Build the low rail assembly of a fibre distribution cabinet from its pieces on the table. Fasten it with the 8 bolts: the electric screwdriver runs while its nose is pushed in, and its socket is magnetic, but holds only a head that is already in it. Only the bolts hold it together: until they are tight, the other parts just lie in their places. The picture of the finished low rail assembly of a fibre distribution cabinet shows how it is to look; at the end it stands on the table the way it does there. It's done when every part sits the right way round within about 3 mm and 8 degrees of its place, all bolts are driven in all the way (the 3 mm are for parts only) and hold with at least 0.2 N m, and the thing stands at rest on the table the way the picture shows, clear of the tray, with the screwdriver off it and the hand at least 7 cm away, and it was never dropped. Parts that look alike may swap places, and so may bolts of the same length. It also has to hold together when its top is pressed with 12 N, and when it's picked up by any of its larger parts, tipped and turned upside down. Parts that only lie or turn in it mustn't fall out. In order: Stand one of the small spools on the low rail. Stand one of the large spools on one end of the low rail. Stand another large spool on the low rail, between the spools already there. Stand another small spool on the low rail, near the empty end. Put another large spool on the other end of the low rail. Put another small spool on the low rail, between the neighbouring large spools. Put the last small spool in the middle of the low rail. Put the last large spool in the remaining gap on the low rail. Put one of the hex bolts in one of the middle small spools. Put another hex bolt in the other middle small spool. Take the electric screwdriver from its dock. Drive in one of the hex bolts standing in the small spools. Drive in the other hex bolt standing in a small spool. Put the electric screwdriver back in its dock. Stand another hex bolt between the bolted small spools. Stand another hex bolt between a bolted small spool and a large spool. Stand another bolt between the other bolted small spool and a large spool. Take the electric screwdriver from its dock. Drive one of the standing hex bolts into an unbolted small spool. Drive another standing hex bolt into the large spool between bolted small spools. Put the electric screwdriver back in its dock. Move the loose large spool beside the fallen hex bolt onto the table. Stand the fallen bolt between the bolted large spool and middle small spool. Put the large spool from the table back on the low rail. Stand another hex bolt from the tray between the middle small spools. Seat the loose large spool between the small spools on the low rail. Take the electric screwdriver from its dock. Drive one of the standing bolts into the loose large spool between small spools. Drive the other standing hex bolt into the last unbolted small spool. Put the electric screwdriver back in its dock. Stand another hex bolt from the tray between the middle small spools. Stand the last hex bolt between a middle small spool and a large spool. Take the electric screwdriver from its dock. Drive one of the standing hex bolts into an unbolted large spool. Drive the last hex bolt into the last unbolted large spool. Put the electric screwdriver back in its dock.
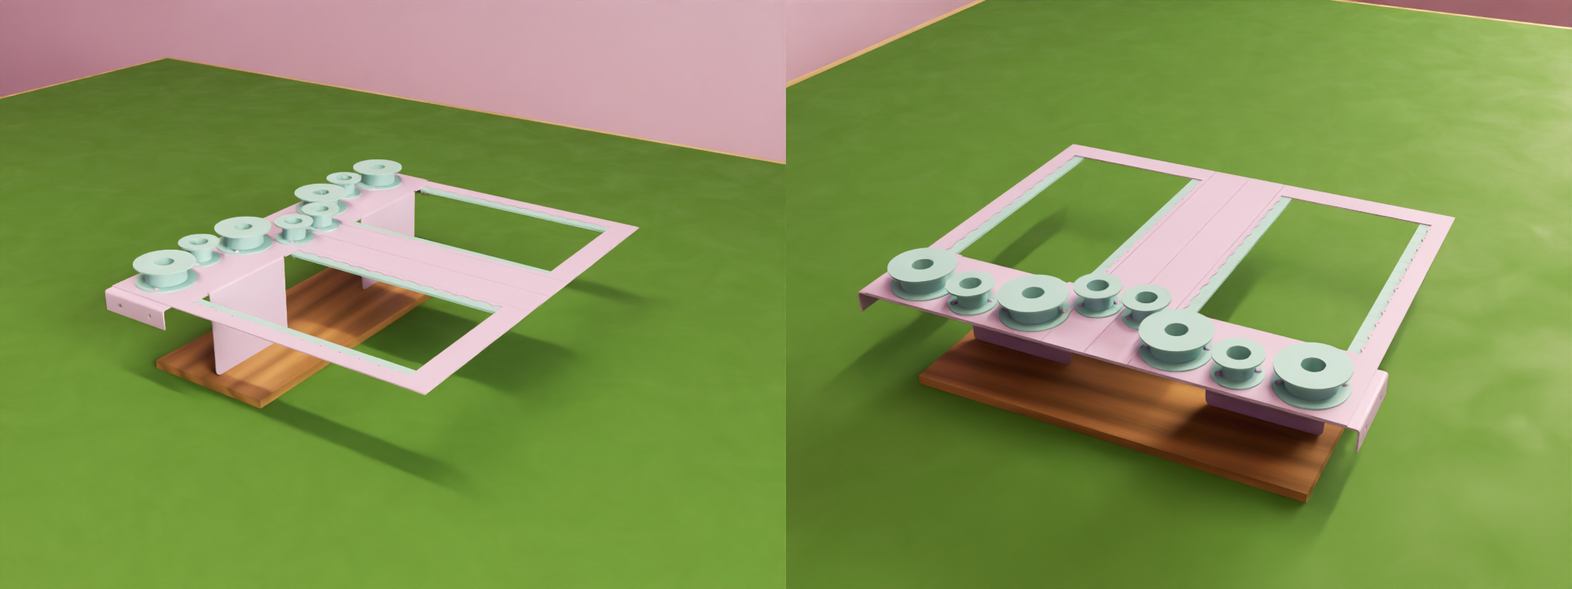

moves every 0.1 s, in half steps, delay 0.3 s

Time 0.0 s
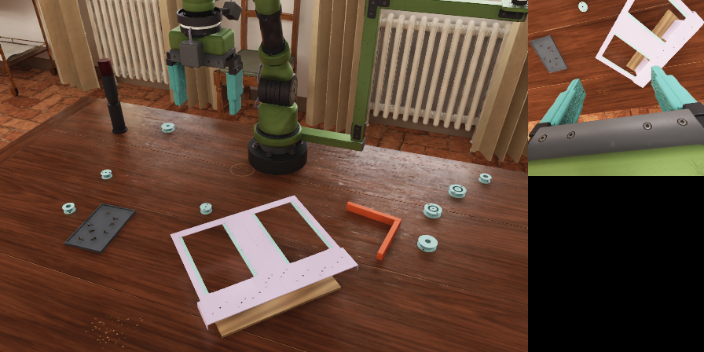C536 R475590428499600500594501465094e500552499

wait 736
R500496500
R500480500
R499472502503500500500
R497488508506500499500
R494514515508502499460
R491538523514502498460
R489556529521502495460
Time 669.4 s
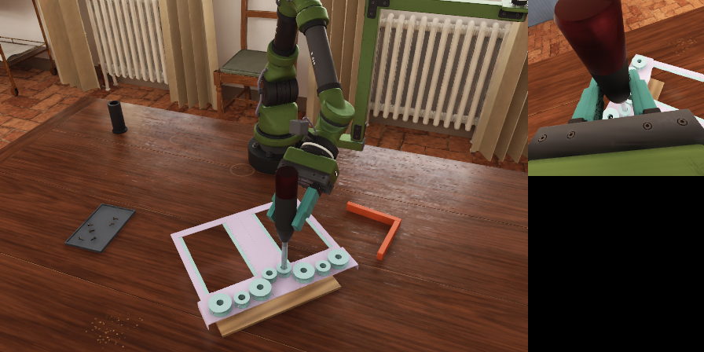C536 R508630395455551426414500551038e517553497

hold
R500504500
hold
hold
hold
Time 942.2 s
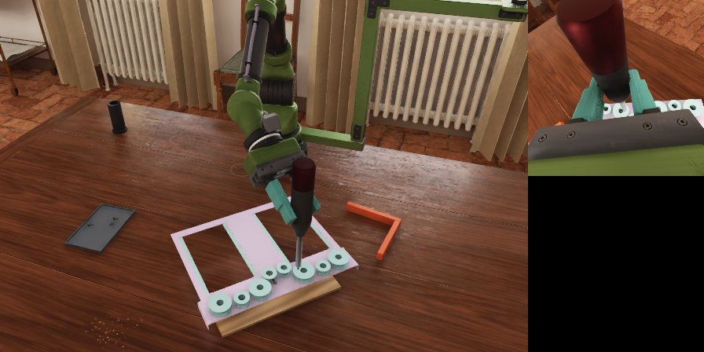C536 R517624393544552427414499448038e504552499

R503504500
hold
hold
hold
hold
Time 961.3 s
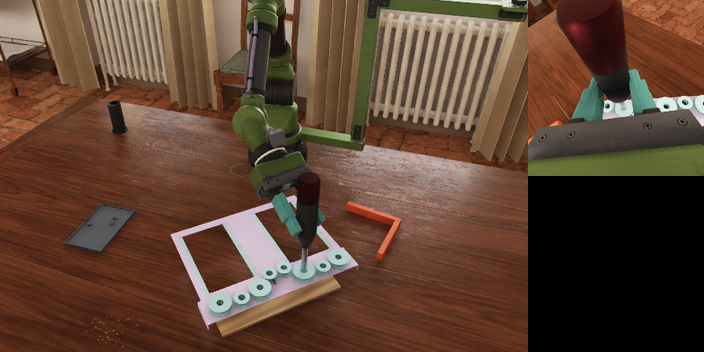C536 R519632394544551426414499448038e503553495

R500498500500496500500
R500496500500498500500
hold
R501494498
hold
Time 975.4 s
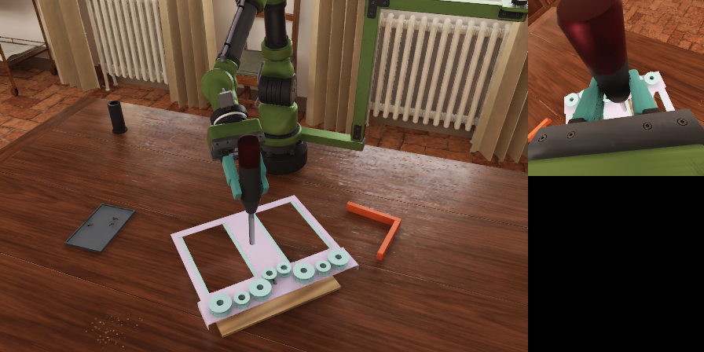C536 R492620405525552418404499471038e504549512

R409496564500530500500
R409496564500530500500
R408494565500530500500
R413494569500530500500
R417494574500532500500
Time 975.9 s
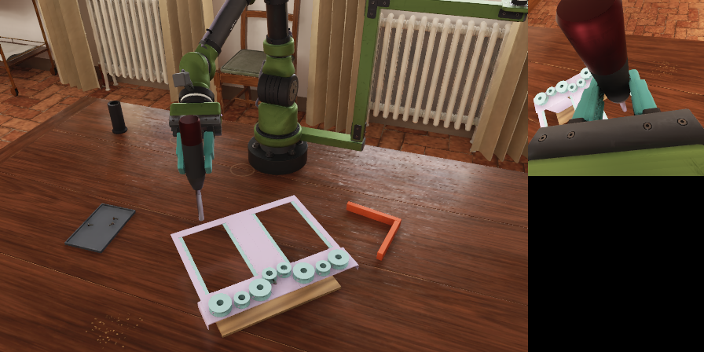C536 R465619421500552414400500499038e506548522

R419494578500530500500
R421494579500530500500
R422494580500530500500
R426496582499530502500
R429494585499530502500
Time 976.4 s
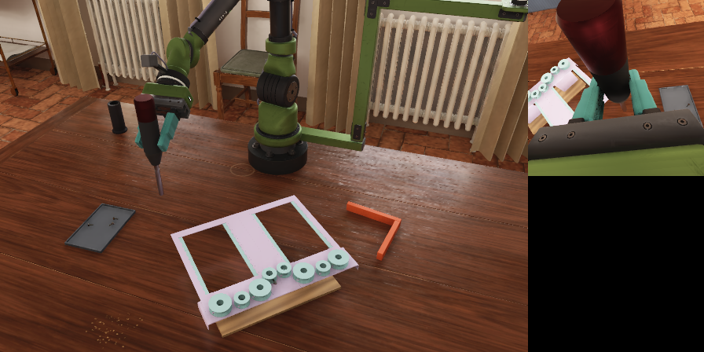C536 R441618441476552418404500528038e509548528

R431494586500530500500
R433494590500530500500
R436496595500532500500
R441494598500532500500
R444494598500530500500
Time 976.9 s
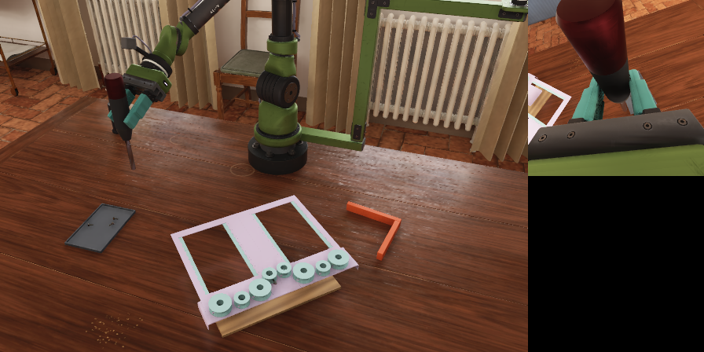C536 R422617462455552427415500552038e511548530

R449496598499530502500
R453496599499530502500
R452494601500530500500
R453494602500530500500
R457494604500530500500
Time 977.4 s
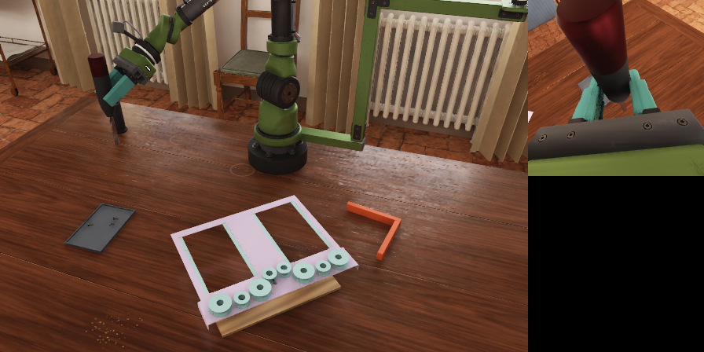C536 R404616492435552445436500576038e510548529

R458494605500532500500
R460496606502532501500
R462498607500530503500
R466496608499530502500
R470494606500530500500
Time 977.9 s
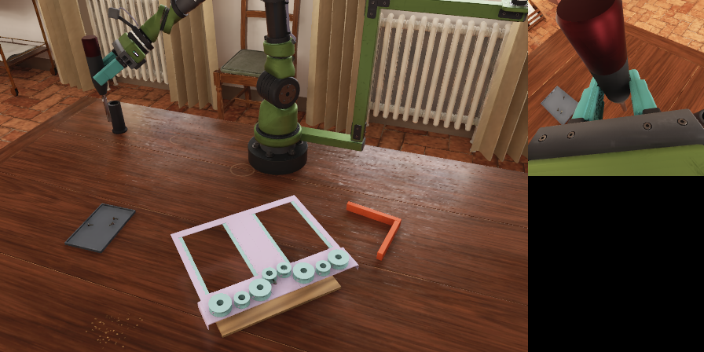C536 R393615517423552463457500591038e504548525

R476496605500530500500
R480502603500530500500
R485516585502526501500
R489534561502520501500
R496556534499514502500
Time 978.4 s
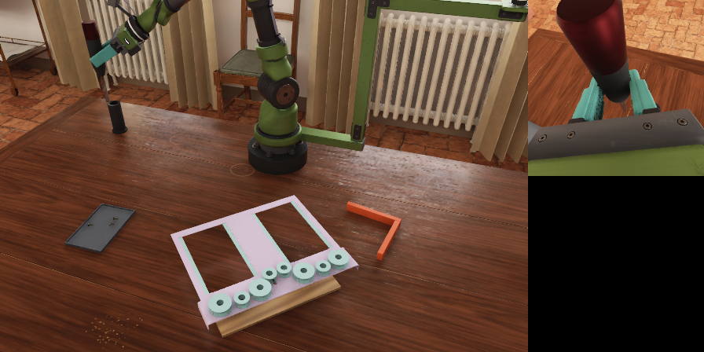C536 R383614547415552487485500599038e491550520

R501576513499510502500
R499586504500506500500
R499588502
R502574501
R503554500
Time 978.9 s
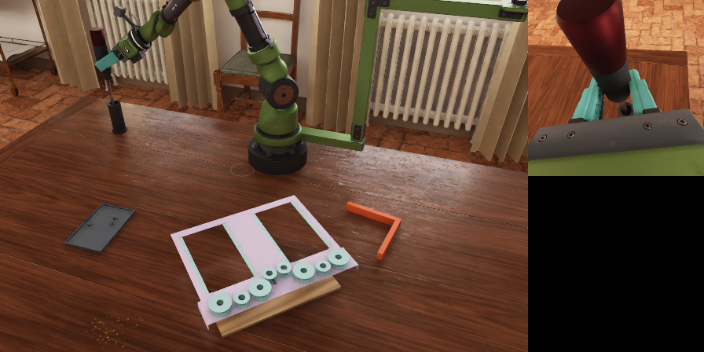C536 R380624565414551504505501600038e477555517

R502532501
R501518498
R501510498502500501500
R501508498502502501524e489510488
R500504500
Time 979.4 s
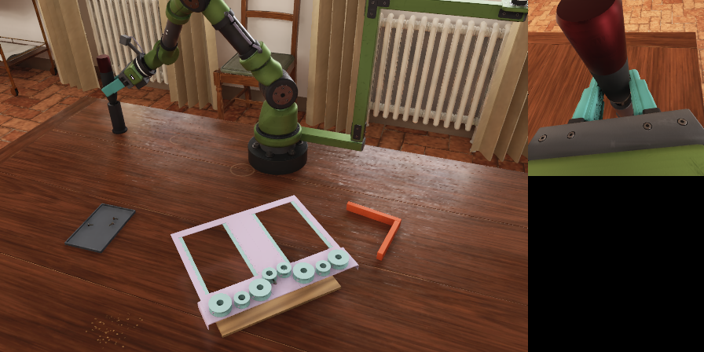C536 R380645565415552505506501600038e463563515

hold
hold
hold
hold
hold
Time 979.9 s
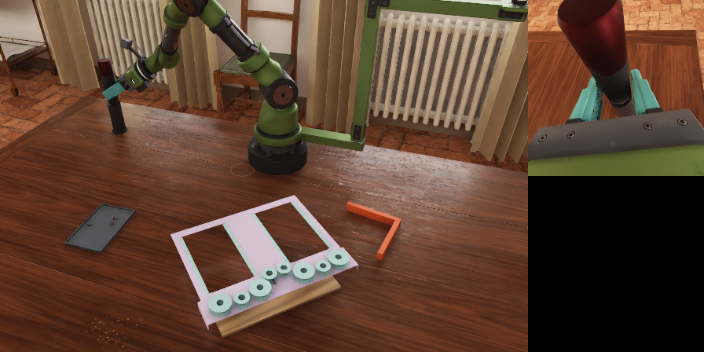C536 R380647565414551506507500600049e461564514

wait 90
R503500500
R517496497
R538490495500498500500
R553486491504494498500
R562486485508488496500
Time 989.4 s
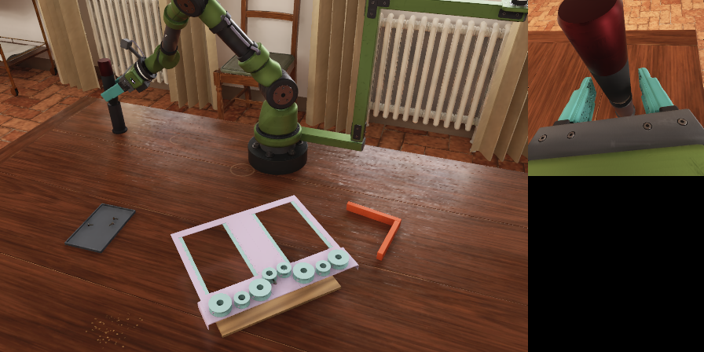C536 R381647565414551506507500600062e461564514

R547490472510482492500
R524494456513478492500
R501498435517472493500
R486502419521468490500
R481506404522462489500
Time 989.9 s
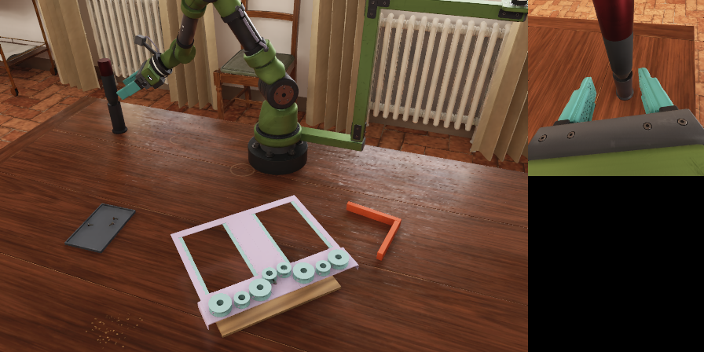C536 R394643561416554502499495600062e473557516

R486506395525458488487
R491506391528456491500
R495506392527454492500
R499508392526452494500
R501508393526452494500
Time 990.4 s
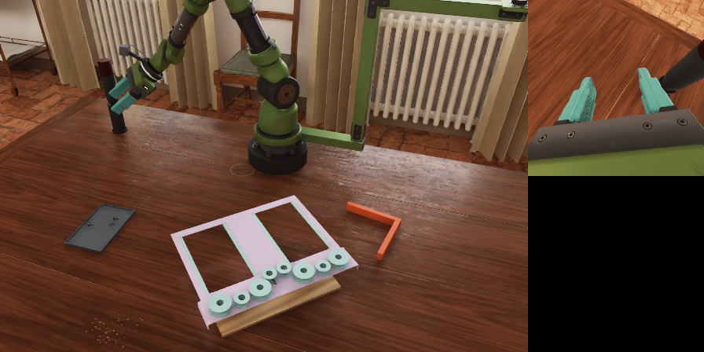C536 R392644541422561488469478593062e480554512

R507506393525454496500
R511504393525454496500
R518506393524452497500
R524506395524450497500
R529506396524450497500
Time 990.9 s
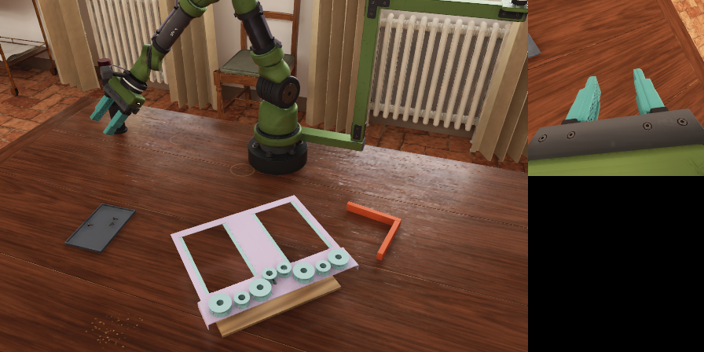C536 R391646508436572473429459558049e484553507

R533506396524450500500
R542506398523448502500
R547508401522448500500
R552508405522450500500
R558506406520448502500
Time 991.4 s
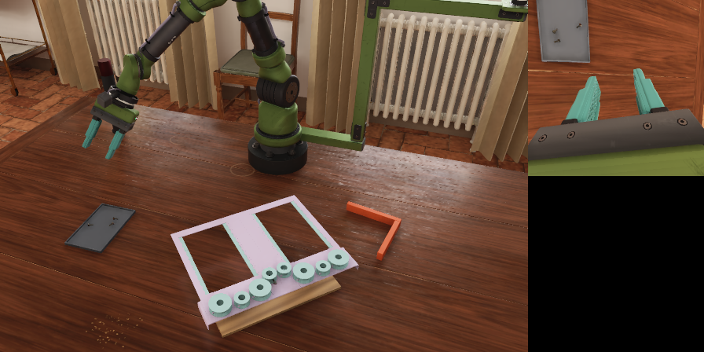C536 R398647478453581465412452508049e487554501

R561504409519446504500
R563506413519446504500
R567508415519448504500
R568508420519448504500
R569504422518446503500
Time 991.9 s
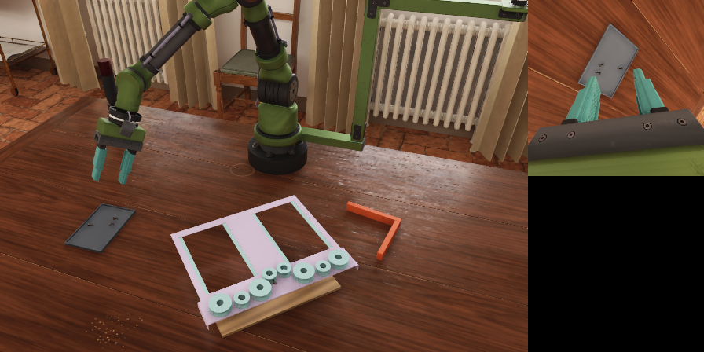C536 R413649452470588463423454455049e491555494

R573502424518446503500
R577502424517444504500
R579504428517444504500
R582504431517446504500
R585504430514446505500
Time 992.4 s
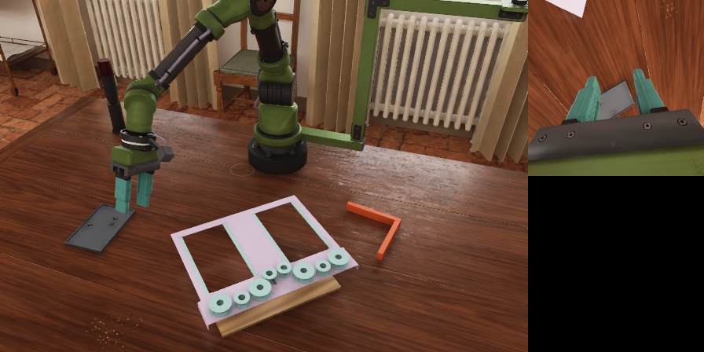C536 R430651431483593467454463419049e496558487

R586504433514444505500
R585504437515444503500e524524463
R587504439515444503500
R588506440514444505500
R589504442514444505500
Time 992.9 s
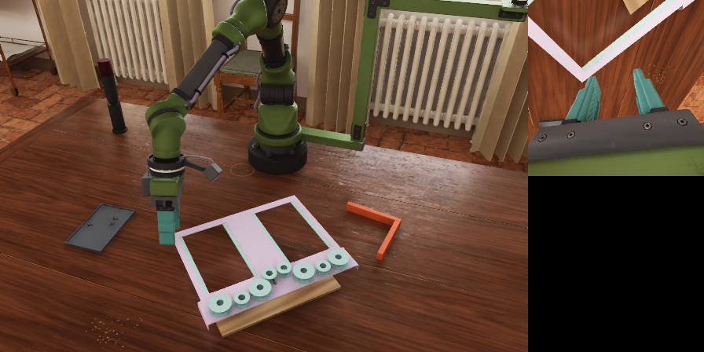C536 R453652412494597476505477403049e501562478

R588502444512444504500
R584504449512446504500
R585506455512448504500
R570510466510458502500
R552512478507468500500
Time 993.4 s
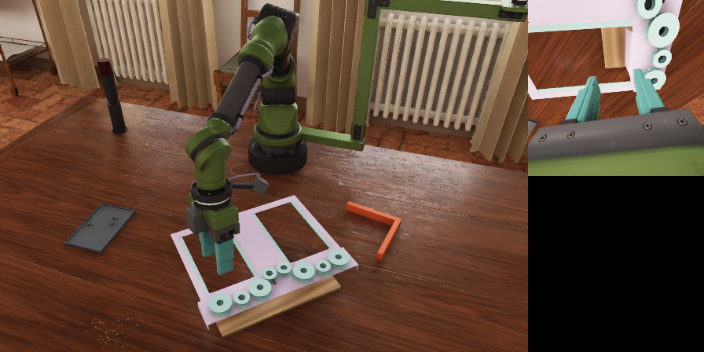C536 R478653395499599490556492417049e507570468

R531516487504478501500
R515516493502486501500
R507510497
R501502498500498500500
hold
